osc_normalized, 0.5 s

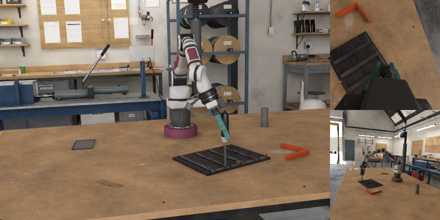R 538 50 129, 13 40 -91, 95 -31 0, 27. Camera 1698 -378 447, -97 17 -18, 18 98 -3

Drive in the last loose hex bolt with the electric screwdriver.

[0.001, -0.005, -0.018, 0.000, 0.000, 0.000, 0.99]
